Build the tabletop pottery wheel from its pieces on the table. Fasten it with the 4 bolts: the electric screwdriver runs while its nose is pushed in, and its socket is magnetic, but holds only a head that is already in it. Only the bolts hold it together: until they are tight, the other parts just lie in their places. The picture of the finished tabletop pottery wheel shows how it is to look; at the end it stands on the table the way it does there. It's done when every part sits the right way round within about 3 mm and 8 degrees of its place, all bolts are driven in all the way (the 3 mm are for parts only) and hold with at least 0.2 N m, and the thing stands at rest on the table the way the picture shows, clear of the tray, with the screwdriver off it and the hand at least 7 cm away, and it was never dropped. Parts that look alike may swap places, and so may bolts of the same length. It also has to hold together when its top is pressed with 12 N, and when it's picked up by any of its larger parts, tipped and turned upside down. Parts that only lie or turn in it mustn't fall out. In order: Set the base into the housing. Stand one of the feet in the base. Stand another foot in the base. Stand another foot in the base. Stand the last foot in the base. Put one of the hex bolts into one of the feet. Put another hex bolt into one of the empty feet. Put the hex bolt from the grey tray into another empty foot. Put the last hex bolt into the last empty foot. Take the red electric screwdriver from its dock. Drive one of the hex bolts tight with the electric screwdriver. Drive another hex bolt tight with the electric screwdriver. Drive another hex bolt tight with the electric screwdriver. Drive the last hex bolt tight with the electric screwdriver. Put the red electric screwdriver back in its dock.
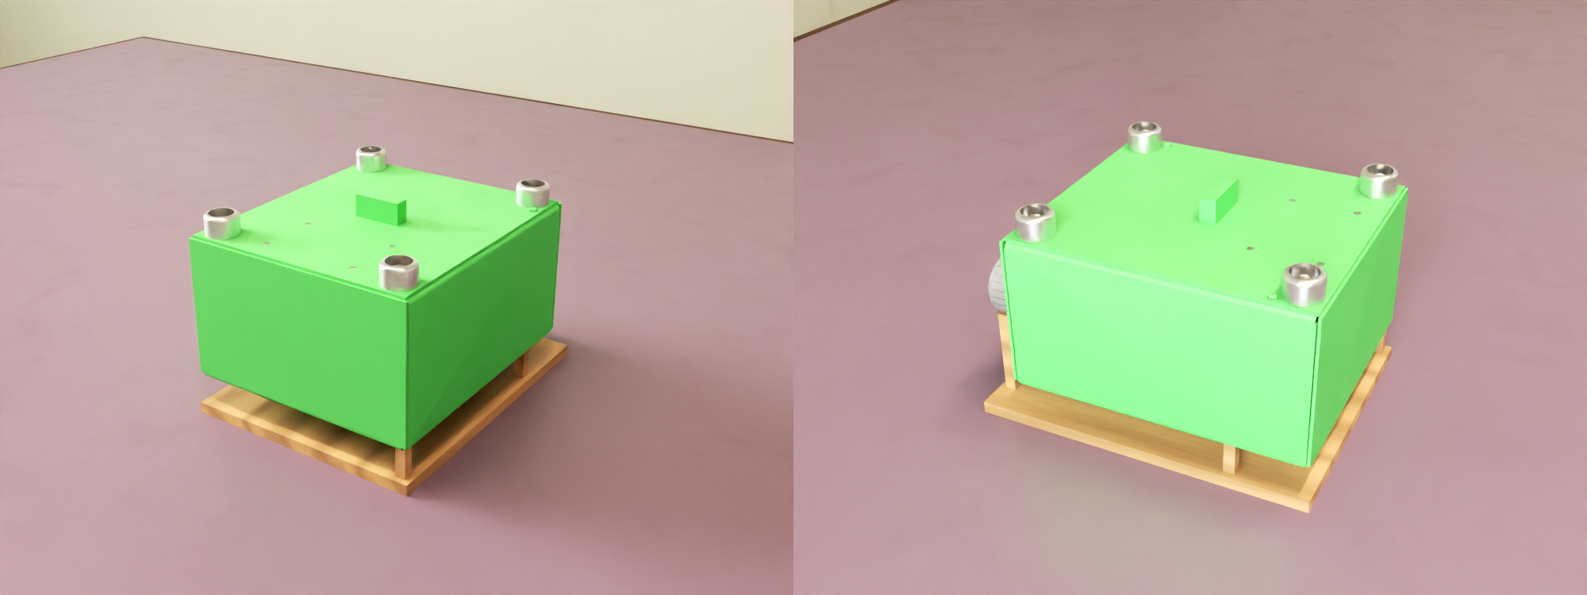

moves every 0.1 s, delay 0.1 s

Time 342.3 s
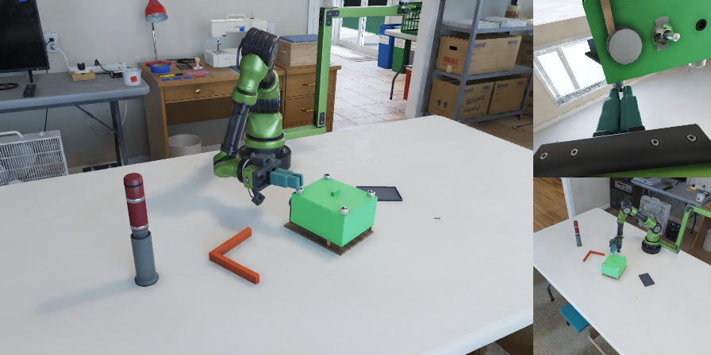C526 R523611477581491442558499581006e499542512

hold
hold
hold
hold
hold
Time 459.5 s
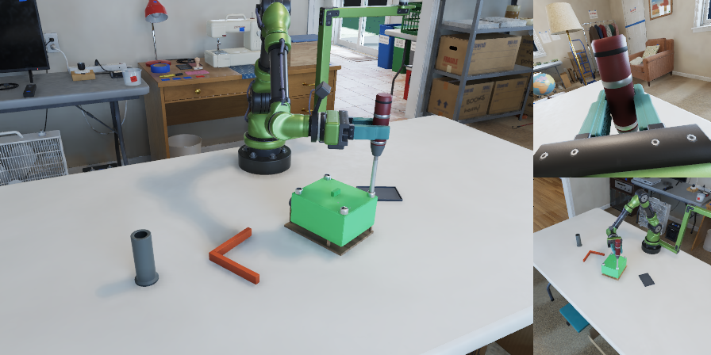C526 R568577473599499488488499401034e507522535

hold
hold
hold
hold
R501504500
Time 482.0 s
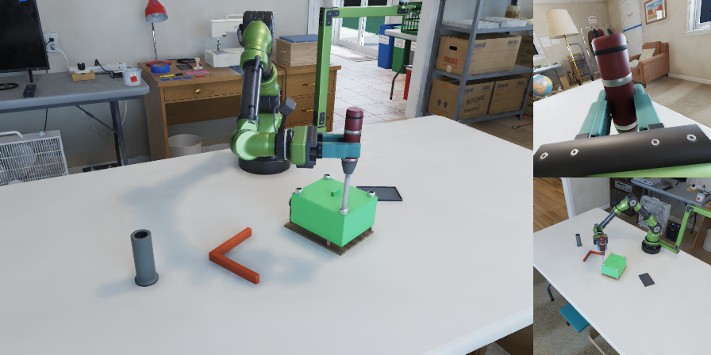C526 R550579454599496488488500401034e498532521

hold
R499505500
R499505500
hold
hold
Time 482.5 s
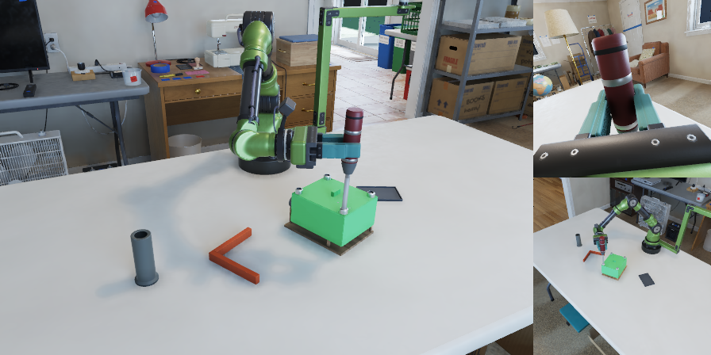C526 R550579454599496488488500401034e498532521

R499506500
hold
R499505500
hold
hold
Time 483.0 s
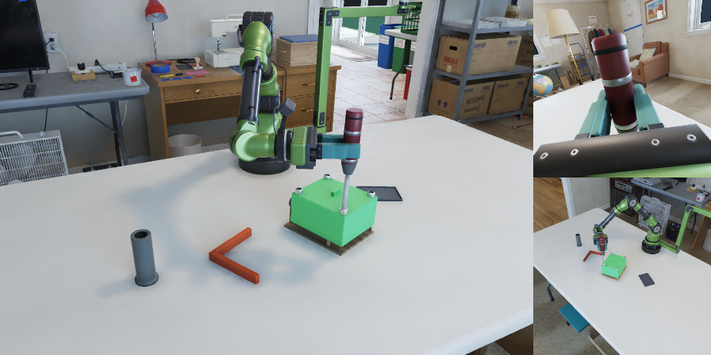C526 R550580454599496488488500401034e498532521

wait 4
R499506500
hold
hold
R499505501
hold
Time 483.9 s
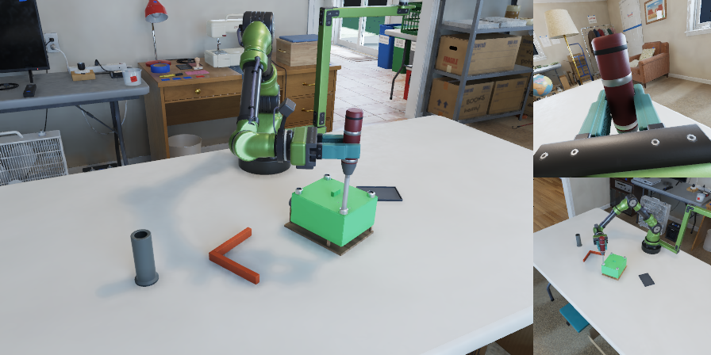C526 R550580454599496488488500401034e498532521

hold
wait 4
Re488501500
hold
hold
hold
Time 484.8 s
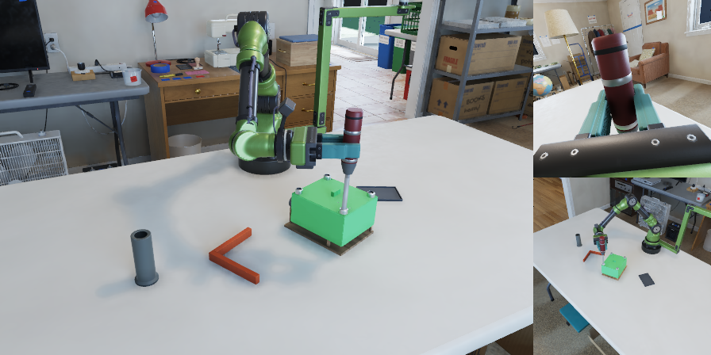C526 R550580454599496488488500401034e495532521

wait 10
R499505500
R499504500
R499501500
R499498501
R499496501
R499493500
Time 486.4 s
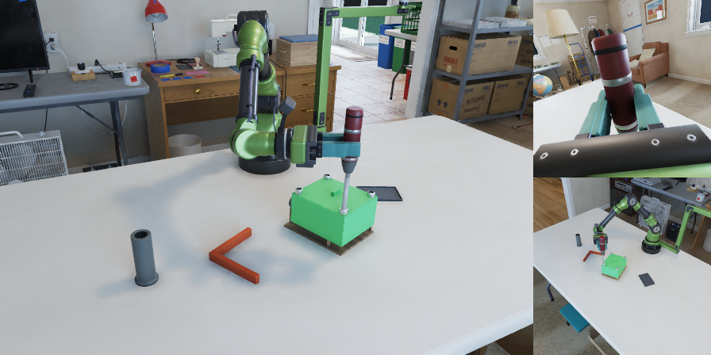C526 R550579454599496488488500401034e495532522

R496488499
R491487498501502501500
R482487495500504500500
R471489491500507499500
R460490488500509499500
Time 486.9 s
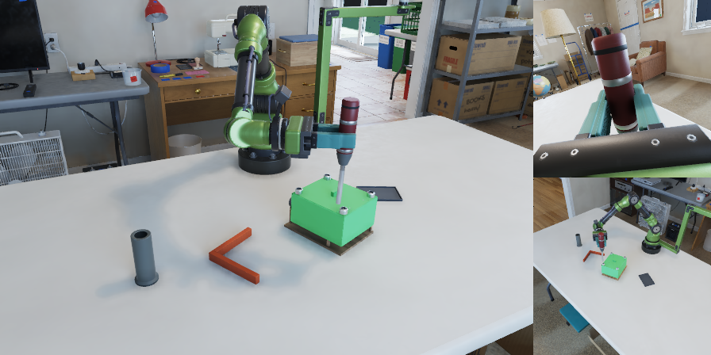C526 R544573453599498483483500401034e493529526

R452493487500510500500
R448495486500511500500
R449497485500512499500
R449498485500512499500
R449499485499511499500
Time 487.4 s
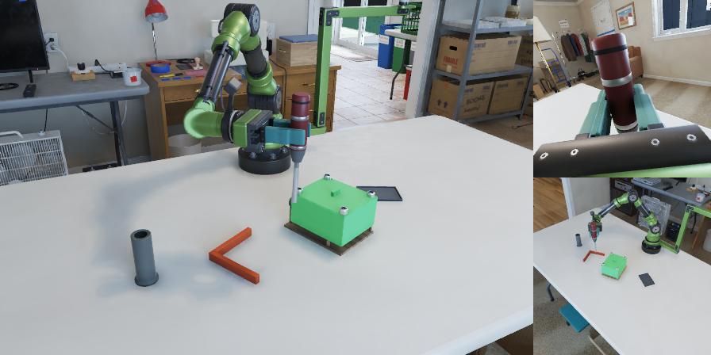C526 R517570446593497464464501407034e485529527

R448499485499512500500
R448499485500512500500
R448500486500512500500
R449501486500512499500
R449501485500512499500
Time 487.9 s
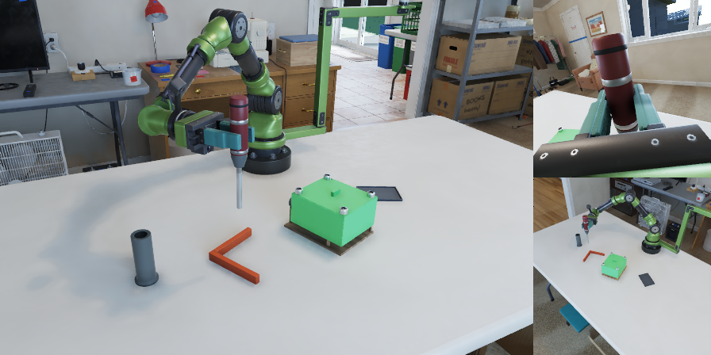C526 R488570438583497444444500417034e477533525

R449501485499512499500e488514491
R449502485499512500500
R449502485500512500500
R450505486500511500500e490519488
R455508487500511500500
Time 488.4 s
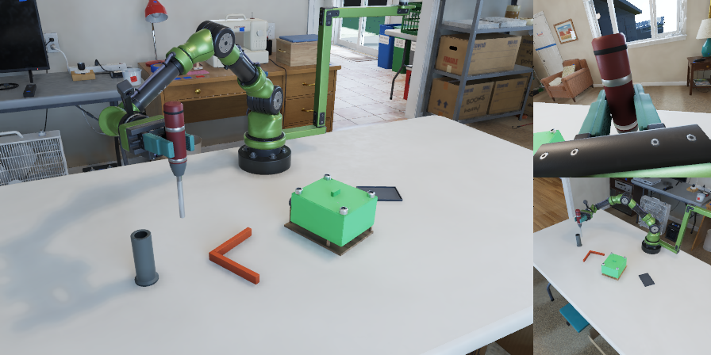C526 R460572430569496428428500431034e470542520

R465514489499509499500e491520489
R475522491499506499500
R486530495500504500500e497522487
R495533498500502500500
R500535500
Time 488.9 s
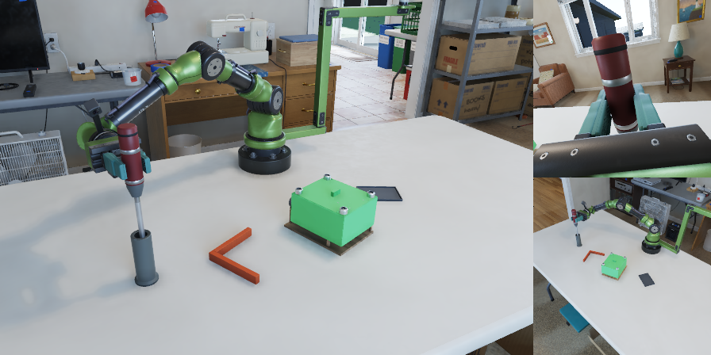C526 R445584425560496420420500440034e466554514

R500535500
R500531500
R500524500
R500517500
R500511500
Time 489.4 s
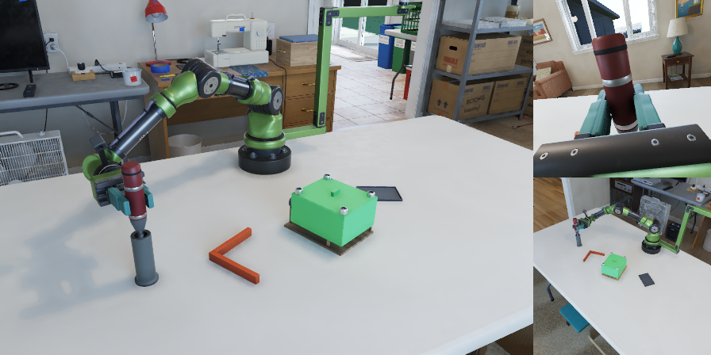C526 R445600425560495420420500440034e463562512

R500507500
R500505500
R501504500
R500502501
R500501500
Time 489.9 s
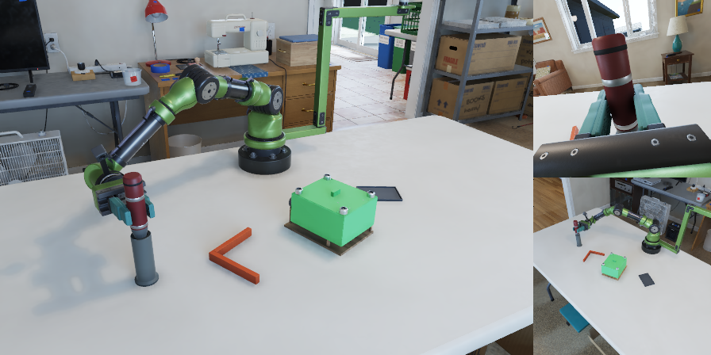C526 R445604425560495420420500440034e463563512

R500500500
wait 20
R500500500500500500526
hold
hold
hold
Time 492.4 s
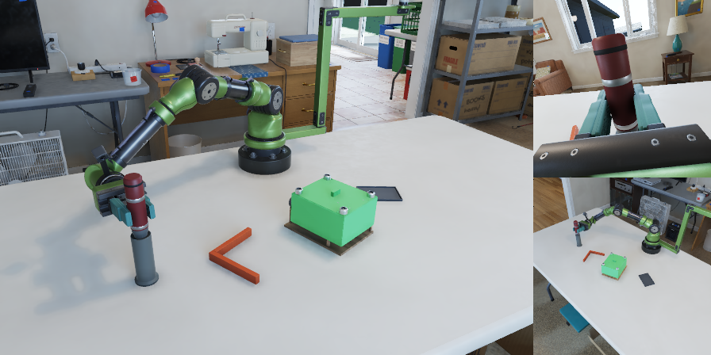C526 R445604426560495420420501440041e462564511

hold
hold
R499501501e503501498
R498500503
R495499507e502500498
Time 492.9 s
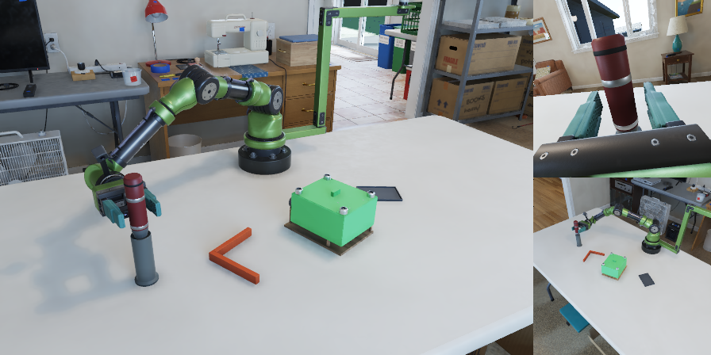C526 R445604426560495420420501440060e463564511

R490498513
R488498517e498498502
R485495520e499499501
R485496521
R486497520e497500502
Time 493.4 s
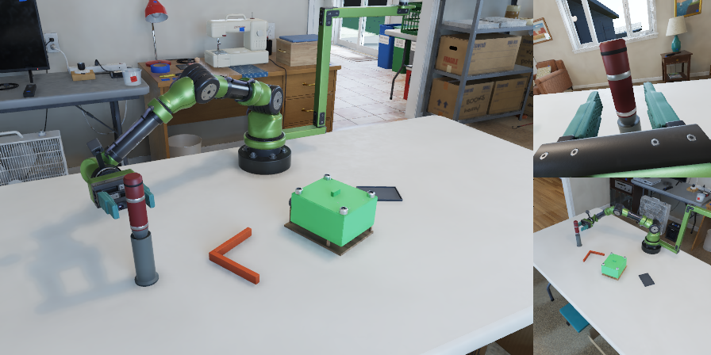C526 R439602434560495420420501440060e462563512

R488497516
R492499510
R495499506
R498500502
Re502502498
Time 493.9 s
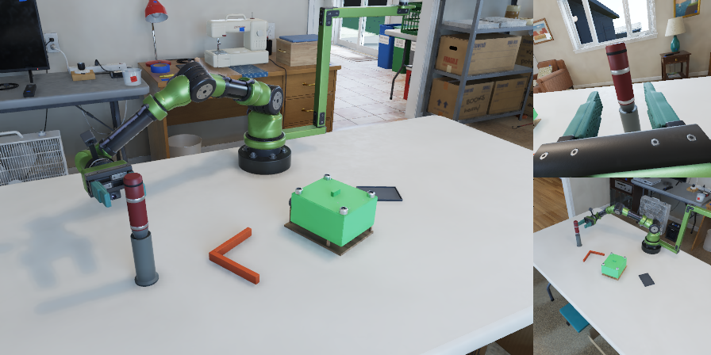C526 R434601441560495420420500440060e461563513

hold
hold
hold
hold
hold
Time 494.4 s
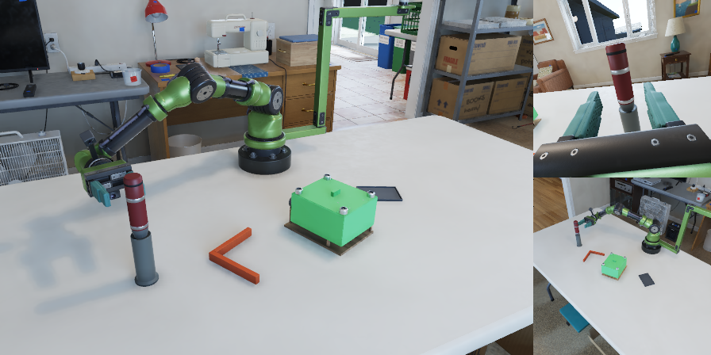C526 R434601441560495420420501440060e461563513

hold
hold
hold
hold
hold
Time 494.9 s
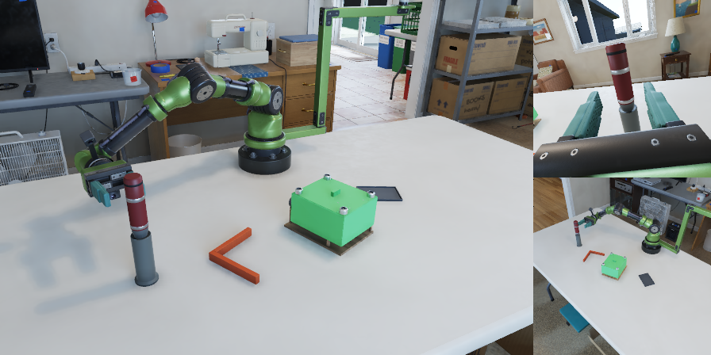C526 R434601441560495420420501440060e461563513

done
